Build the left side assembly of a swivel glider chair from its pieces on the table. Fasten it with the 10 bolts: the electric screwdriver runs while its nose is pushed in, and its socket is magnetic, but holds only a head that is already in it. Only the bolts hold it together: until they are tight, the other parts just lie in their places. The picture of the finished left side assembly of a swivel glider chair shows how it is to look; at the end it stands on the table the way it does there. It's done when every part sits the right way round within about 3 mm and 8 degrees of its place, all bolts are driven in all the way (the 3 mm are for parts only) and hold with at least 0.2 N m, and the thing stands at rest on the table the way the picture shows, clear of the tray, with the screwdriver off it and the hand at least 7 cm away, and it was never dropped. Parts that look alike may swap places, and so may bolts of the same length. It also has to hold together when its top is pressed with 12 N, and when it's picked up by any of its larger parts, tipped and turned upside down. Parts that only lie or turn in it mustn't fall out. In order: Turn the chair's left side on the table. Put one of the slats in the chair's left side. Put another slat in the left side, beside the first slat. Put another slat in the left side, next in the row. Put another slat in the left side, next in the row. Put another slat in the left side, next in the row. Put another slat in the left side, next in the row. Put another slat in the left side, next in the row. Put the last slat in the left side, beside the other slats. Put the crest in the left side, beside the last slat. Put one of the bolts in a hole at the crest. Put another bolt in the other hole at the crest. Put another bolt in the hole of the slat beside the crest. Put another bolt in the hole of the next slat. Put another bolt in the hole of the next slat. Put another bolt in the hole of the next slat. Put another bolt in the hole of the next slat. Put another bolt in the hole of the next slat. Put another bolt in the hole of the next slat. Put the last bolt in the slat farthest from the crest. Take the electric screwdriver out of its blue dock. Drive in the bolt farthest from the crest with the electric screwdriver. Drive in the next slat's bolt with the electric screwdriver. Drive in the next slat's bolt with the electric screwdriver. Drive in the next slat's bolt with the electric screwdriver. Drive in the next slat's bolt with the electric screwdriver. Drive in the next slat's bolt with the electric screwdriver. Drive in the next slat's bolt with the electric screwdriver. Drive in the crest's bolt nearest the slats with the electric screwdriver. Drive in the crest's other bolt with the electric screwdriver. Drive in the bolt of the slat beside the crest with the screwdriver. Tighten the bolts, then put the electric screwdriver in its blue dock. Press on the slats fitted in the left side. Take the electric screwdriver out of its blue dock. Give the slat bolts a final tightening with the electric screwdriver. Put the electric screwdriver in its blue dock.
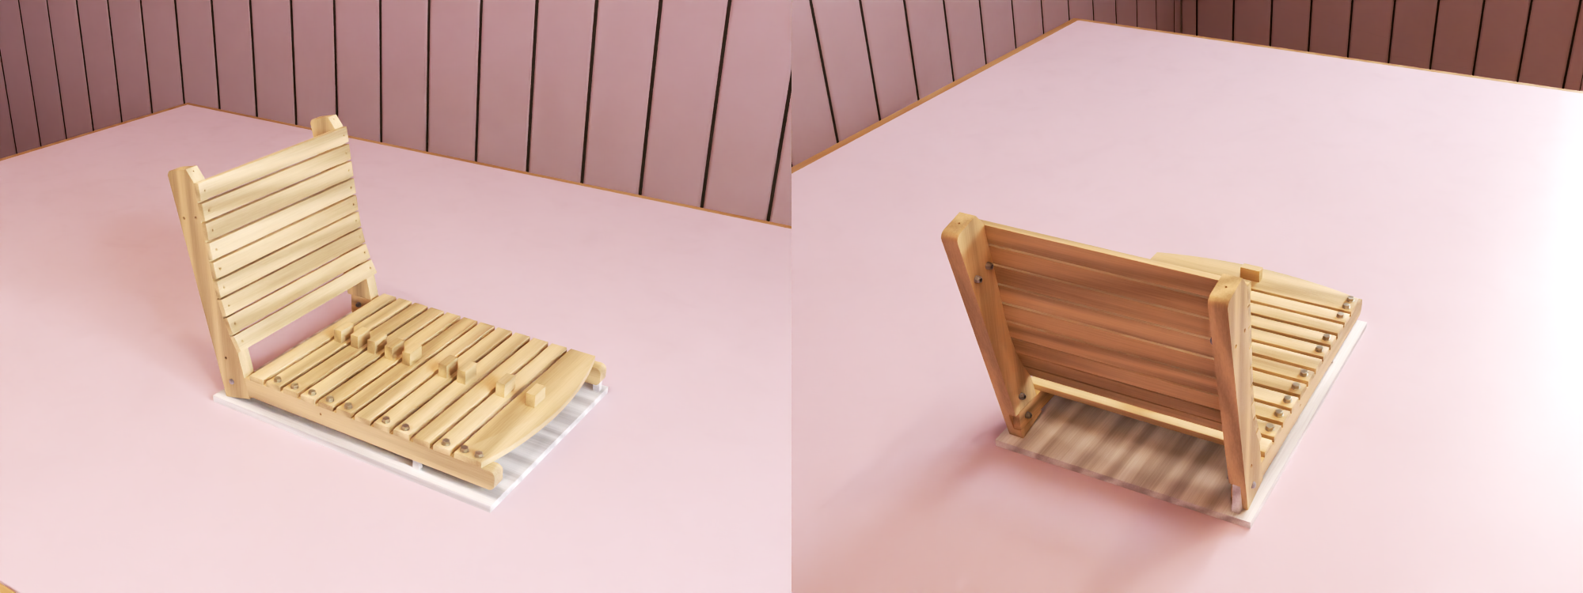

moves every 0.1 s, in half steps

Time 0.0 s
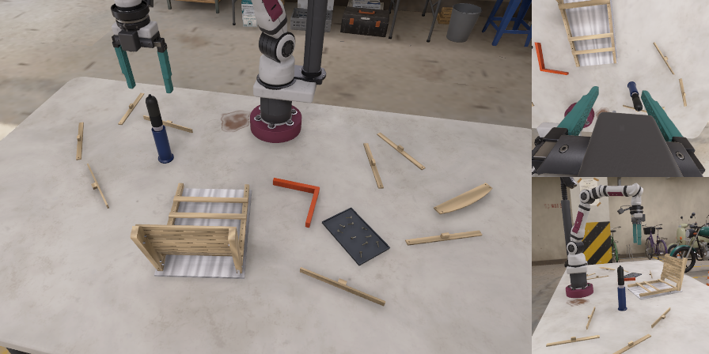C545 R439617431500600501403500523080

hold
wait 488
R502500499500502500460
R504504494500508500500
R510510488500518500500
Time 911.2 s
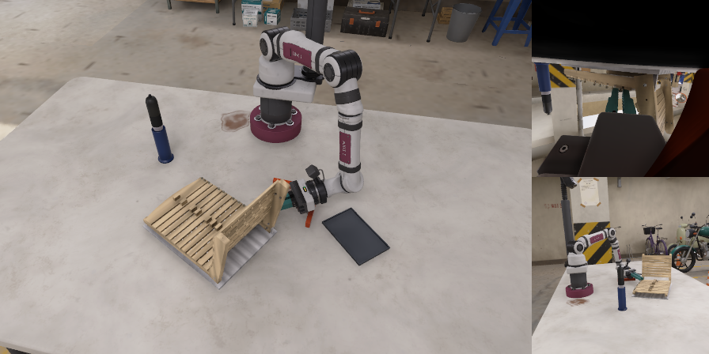C545 R494685396404518478522498403012

R500502500502500499500
hold
hold
hold
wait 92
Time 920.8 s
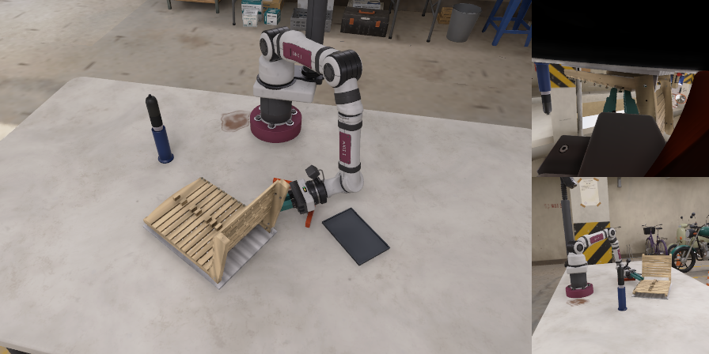C545 R494685396404518478522498403012

R498496501
R498488501497502499500
R492476507492508495500
R486464518486516491500
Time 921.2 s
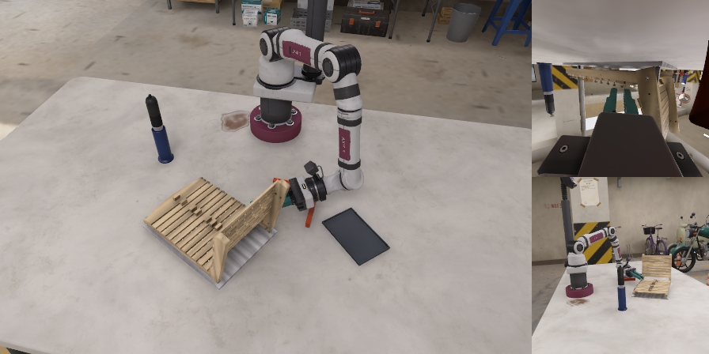C545 R493681398404520480519494402012

R477460535475530486500
R467464549467540481540
R458472559462548478540
R455478560461550476540
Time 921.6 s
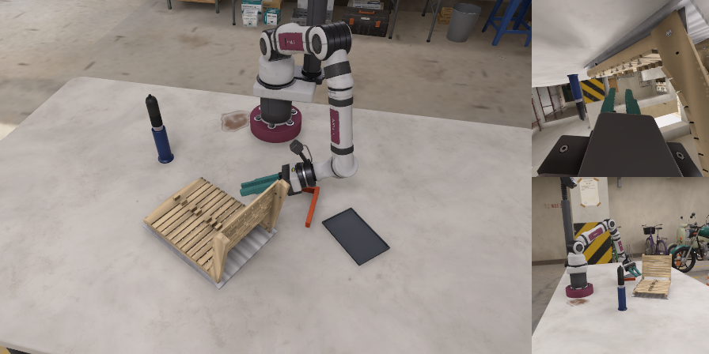C545 R486674407405531501489470405025

R453482563459552477536
R455482567460554479500
R457482566460554479500
R457484566460552479500
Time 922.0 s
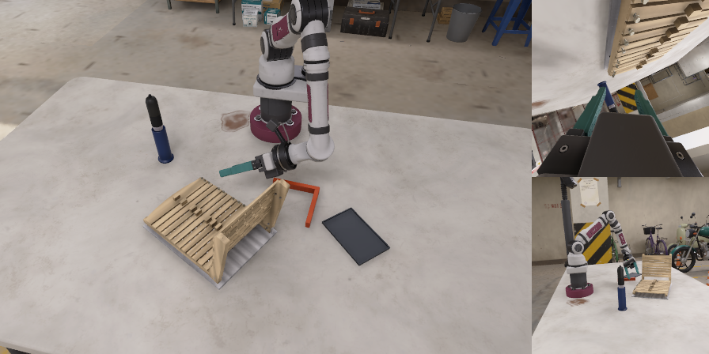C545 R477671421416549522452450428054

R456486564460552479500
R453486563460552479500
R455486560461554481500
R457484561461552481500
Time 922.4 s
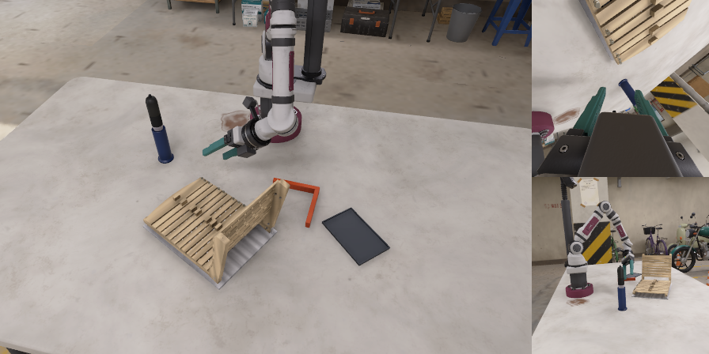C545 R468668434435568533425444466054

R459484561459552482500
R458484559459552483500
R459484554460552485500
R460484552458552486500
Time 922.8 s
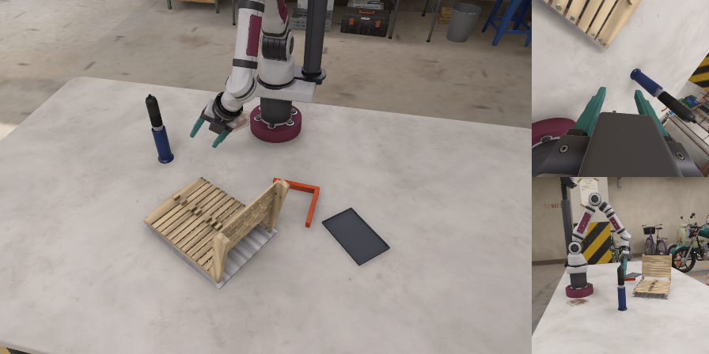C545 R460665446456585530414451512054

R457484551457552489500
R457484549458550491500
R457482549457550493500
R455482550457552495500
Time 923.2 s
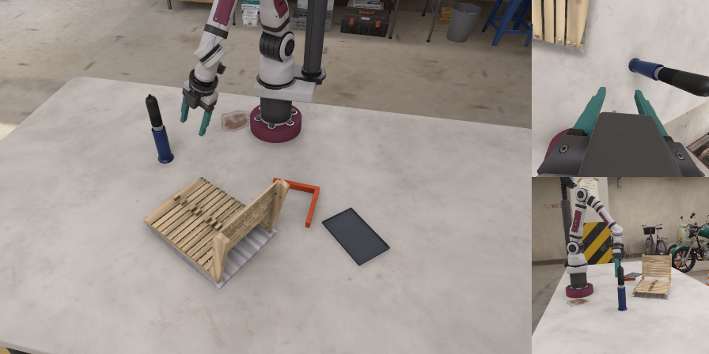C545 R451662456471595514423468555054

R453482546458552497500
R450484543457552499500
R449488535460548502500
R446490527463544504500
